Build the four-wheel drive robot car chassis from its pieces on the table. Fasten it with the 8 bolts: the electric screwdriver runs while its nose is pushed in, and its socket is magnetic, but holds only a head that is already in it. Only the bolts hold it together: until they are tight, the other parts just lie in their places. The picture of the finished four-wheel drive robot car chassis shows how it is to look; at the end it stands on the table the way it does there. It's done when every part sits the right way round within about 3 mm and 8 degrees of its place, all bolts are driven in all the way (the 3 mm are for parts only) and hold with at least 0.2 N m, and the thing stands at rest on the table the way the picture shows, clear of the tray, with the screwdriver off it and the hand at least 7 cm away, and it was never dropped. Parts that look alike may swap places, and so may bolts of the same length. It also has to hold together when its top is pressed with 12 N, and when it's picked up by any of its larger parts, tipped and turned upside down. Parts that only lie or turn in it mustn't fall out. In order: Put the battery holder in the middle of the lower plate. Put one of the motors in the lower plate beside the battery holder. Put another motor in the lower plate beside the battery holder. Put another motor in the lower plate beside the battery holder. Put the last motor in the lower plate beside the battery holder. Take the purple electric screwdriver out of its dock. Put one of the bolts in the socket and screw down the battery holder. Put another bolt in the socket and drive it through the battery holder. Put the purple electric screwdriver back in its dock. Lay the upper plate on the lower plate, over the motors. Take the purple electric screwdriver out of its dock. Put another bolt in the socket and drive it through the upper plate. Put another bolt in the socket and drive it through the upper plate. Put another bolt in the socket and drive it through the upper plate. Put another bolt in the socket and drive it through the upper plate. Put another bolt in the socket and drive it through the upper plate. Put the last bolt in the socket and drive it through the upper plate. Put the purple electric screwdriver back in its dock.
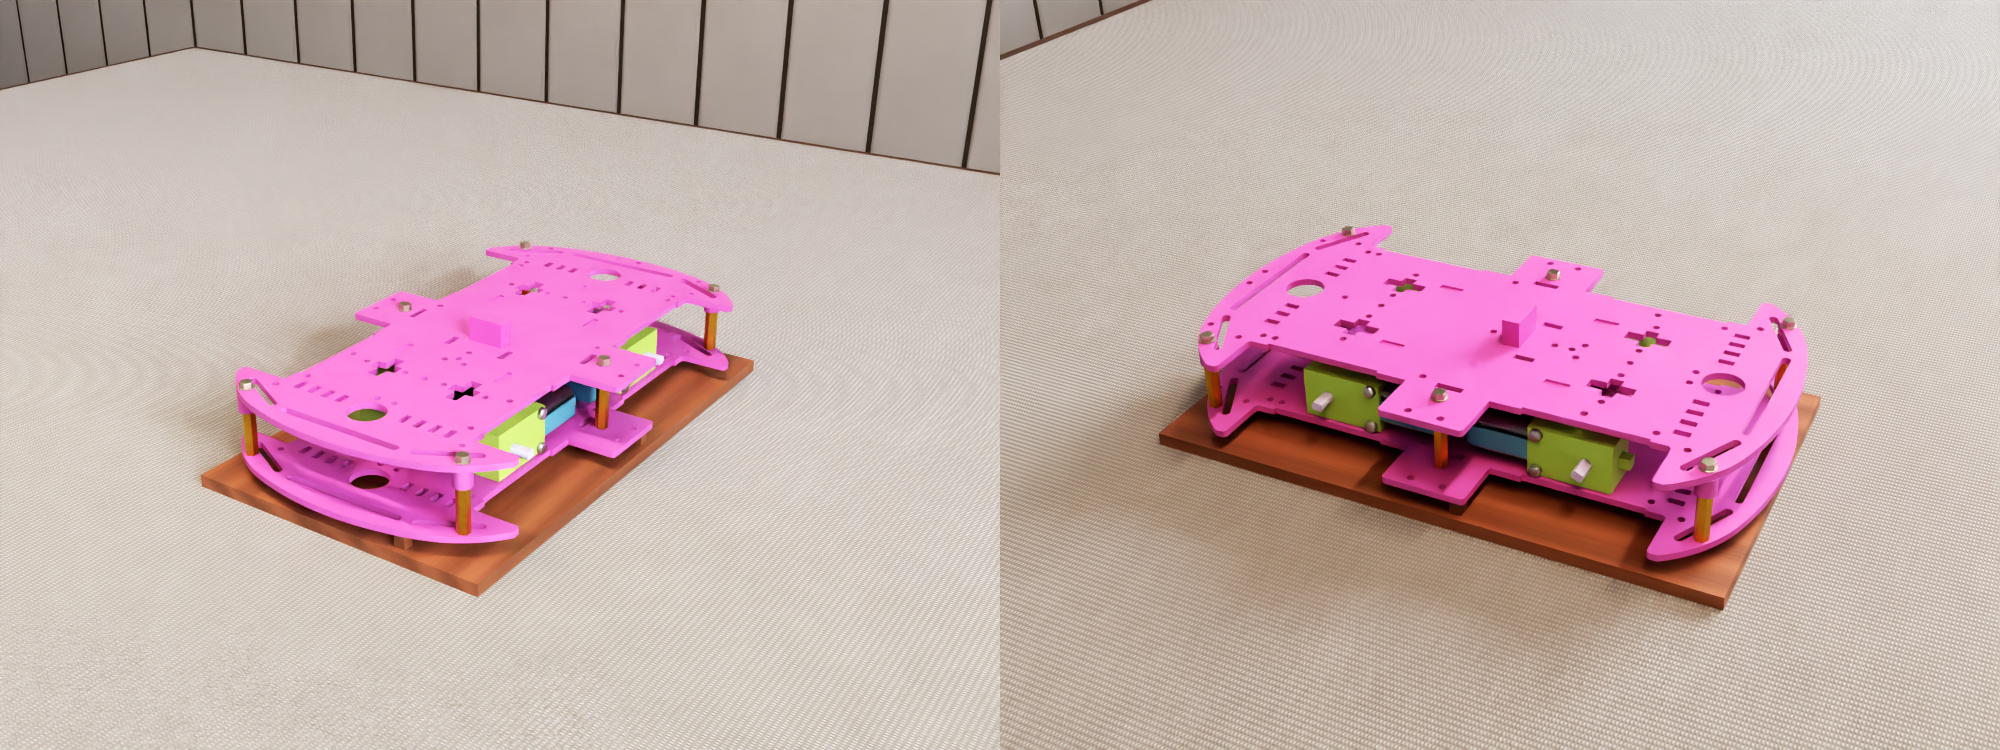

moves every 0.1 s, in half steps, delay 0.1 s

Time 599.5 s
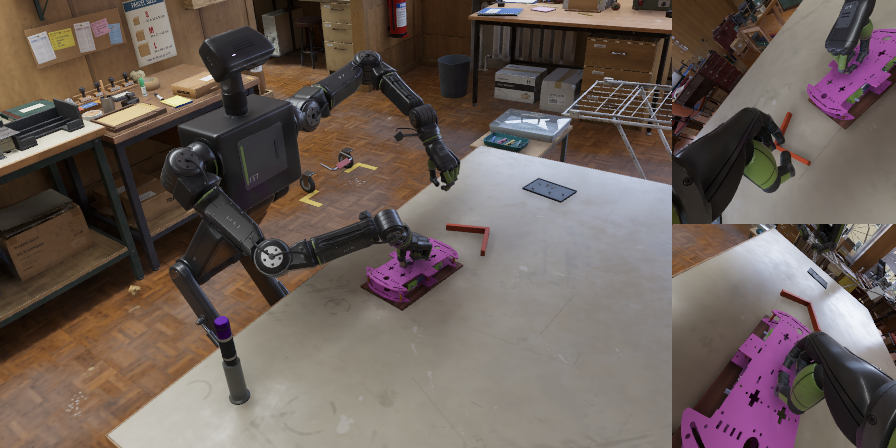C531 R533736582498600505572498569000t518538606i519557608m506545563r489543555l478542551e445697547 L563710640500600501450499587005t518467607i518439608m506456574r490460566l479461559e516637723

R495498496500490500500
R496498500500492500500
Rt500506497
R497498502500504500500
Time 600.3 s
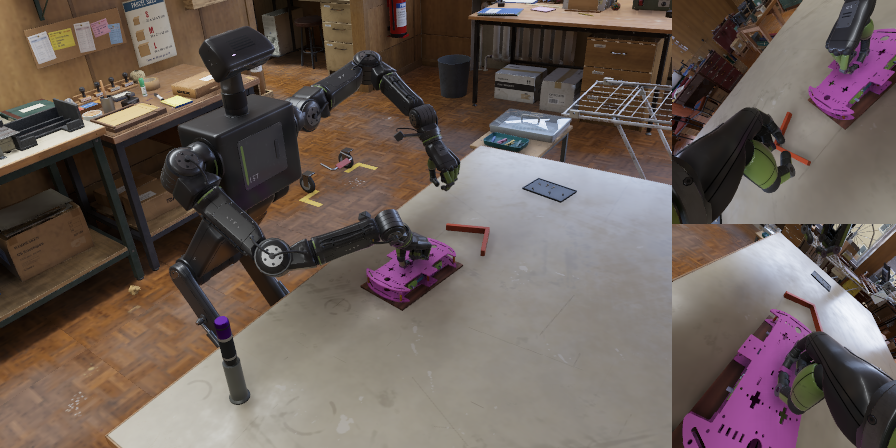C531 R532736582497600505570499572000t518538606i519556608m506545563r489543555l478542551e446697547 L563710640500600501450499587005t518467607i518439608m506456574r490460566l479461559e516637723

hold
Re499520529
hold
hold
hold
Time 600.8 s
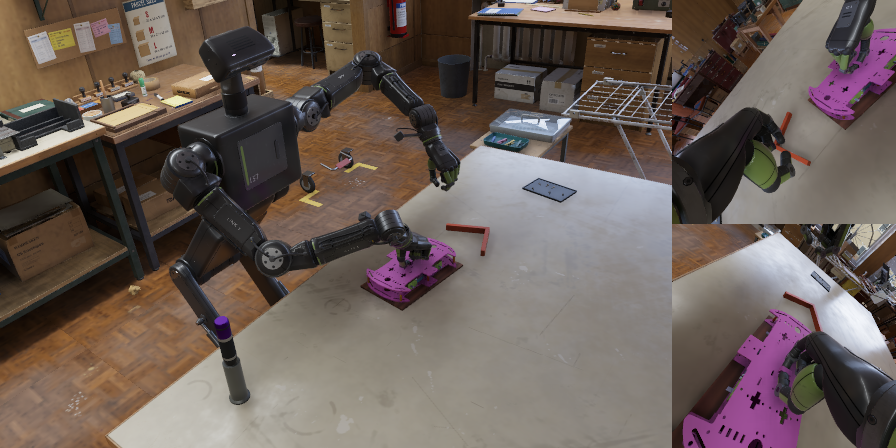C531 R532736582497600505570498571000t518538606i519556608m506545563r489543555l478542551e445699550 L563710640500600501450499587005t518467607i518439608m506456574r490460566l479461559e516637723

hold
hold
hold
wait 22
R499498498499502498500
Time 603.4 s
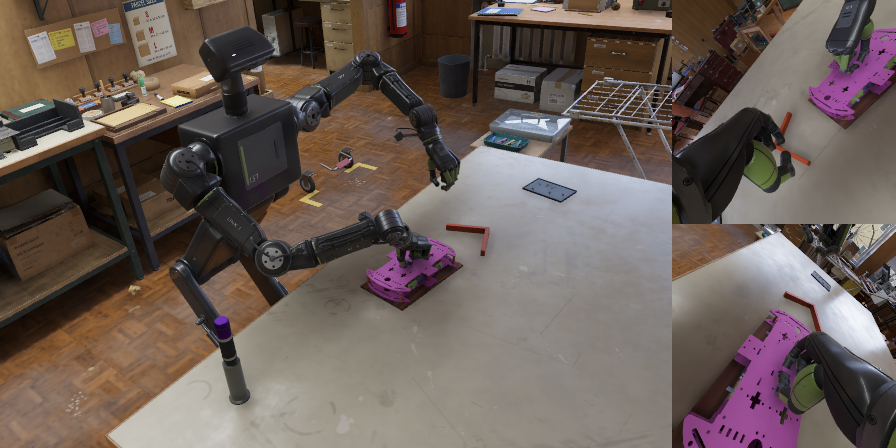C531 R532736582497600505570499571000t518538606i519556608m506545563r489543555l478542551e445699550 L563710640500600501450499587005t518467607i518439608m506456574r490460566l479461559e516637723

R499498498499506498500
R498498501500510500500
R498498501500510500500
R497498502
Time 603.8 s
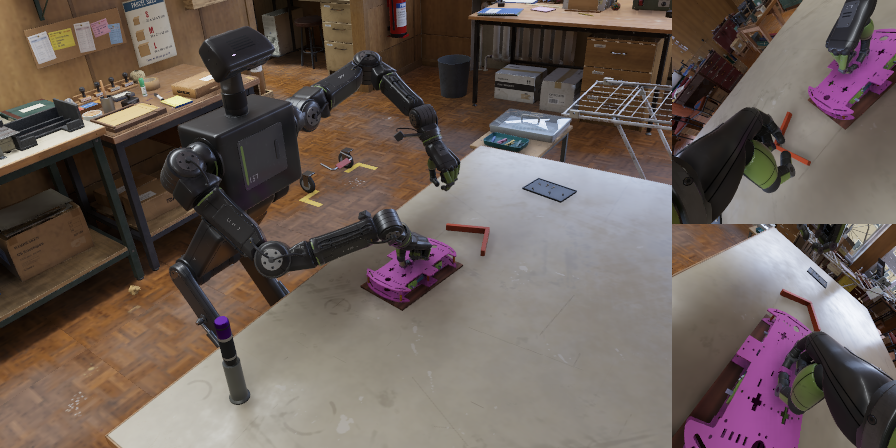C531 R533736582498600505574498568000t518538606i519556608m506545563r489543555l478542551e445700550 L563710640500600501450499587005t518467607i518439608m506456574r490460566l479461559e516637723

R496498500500498500500
R496496500500492500500
R496496498500490500500
R497498499500492500500
